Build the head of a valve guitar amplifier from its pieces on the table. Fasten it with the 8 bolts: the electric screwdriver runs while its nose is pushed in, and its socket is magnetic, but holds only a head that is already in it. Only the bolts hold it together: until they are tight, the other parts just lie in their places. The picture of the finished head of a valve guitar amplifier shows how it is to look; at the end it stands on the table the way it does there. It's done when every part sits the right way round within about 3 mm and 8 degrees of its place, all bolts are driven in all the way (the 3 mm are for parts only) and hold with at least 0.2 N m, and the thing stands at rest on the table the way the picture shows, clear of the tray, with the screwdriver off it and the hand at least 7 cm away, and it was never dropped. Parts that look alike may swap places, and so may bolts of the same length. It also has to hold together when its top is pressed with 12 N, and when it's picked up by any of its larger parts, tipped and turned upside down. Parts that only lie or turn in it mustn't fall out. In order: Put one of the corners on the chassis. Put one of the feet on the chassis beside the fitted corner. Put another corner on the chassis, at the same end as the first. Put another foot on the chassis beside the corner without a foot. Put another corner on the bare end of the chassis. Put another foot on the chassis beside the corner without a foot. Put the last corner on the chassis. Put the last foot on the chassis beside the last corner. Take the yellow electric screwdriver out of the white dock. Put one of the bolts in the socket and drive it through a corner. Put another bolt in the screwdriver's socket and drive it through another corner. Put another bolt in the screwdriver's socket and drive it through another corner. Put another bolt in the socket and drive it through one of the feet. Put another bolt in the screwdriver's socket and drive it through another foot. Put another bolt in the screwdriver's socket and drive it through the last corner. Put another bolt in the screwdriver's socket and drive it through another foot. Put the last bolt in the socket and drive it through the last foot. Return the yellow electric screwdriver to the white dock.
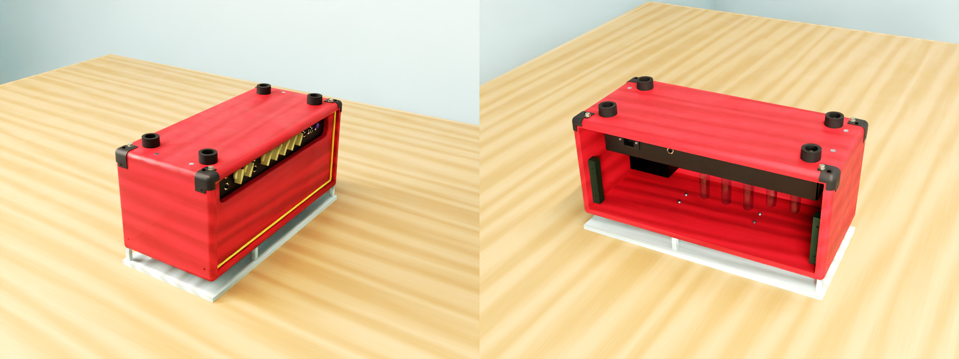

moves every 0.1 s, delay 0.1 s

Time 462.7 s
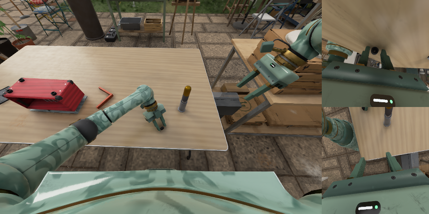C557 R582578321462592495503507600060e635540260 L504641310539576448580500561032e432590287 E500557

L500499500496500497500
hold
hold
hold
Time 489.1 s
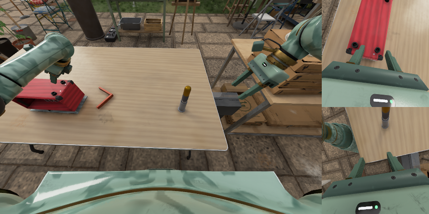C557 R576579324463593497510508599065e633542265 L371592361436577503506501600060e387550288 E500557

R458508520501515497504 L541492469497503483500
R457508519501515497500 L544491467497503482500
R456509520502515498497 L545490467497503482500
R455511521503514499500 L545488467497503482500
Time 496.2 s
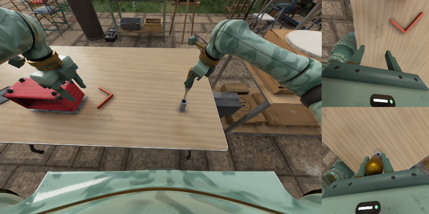C557 R534585345471594519554500584034e608548294 L420579323500600499522501598060e372540271 E500557

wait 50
L500500499500501500486
R500495499 L500501501500506500500
R499492498 L501502504500512500481
R493488497500502500500 L501504507500523500500
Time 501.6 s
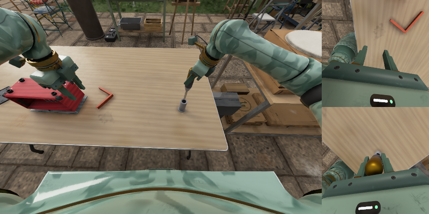C557 R533584345471594519554500584034e608548294 L420580323500600499525501597046e372540271 E500557

R486485496500505500500 L502507509500533500484
R476482494501509500500 L502509511500542500500
R467480492501513500500 L503509513500547500500
R461479491500515500500 L504509514500550500500
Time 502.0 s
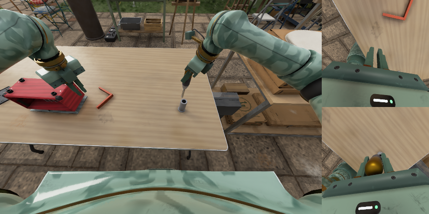C557 R528579343472594522560499580034e605544298 L421583327499600499566501576011e375544275 E500557

R458479491500516500500e465480520 L504510515500550499500
R457479490501516501500 L504511515501550499500
R457479488501516501500 L504512514501550500500
R458478488501517500500 L503510512501546500500
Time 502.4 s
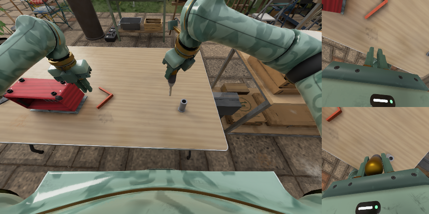C557 R510570340478593528577499564034e591535306 L423587333500600499599500511011e380552279 E500557

R459478489501517500500 L502508510501540500500e510512506
R463479490501515501500 L502505507501530500500
R468482491500512501500 L501503505500520500500e503500503
R477487494500509501500 L501501502500510500500
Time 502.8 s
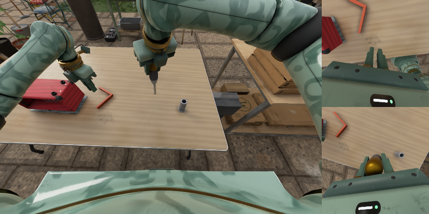C557 R493562336486593534590498543034e572521310 L424591338499600499589500454011e385558282 E500557

R485493497500506500500
R493496499501503500500
hold
hold
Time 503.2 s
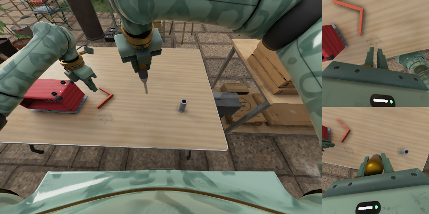C557 R485559335489593535594498534034e563516310 L424592339499600499584500446011e385558283 E500557

hold
hold
hold
B500503500
B501507500
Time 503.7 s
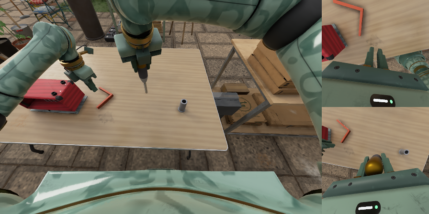C557 R485559334489593535594498534034e563516310 L424592339499600499584500446011e385558283 E500557

B502511500
B502515500
L500500500 B503520500
R500498499500501500500 B504524500
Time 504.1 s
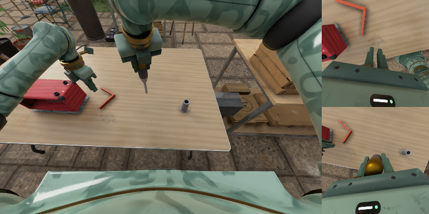C557 R485559334489593535594498534034e563516310 L424592339499600499584500446011e384558282 E500557

R499499499 B504528499
B504532499
B505537500
B506540500
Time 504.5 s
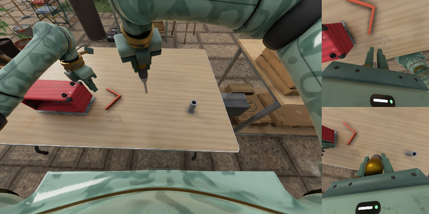C557 R485559334489593535594499533034e563516310 L424592339499600499584500446011e384558283 E500557

B506544500
B507547500
B507550499
B507553499
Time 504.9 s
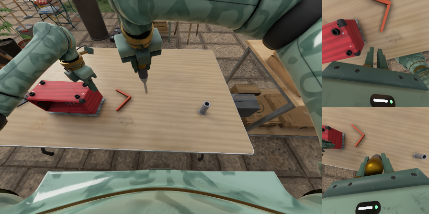C557 R485559334489593535594499533034e563516310 L424592339499600499584500446011e385558283 E500557

B508555500
B509557500
B509559499
B509561499
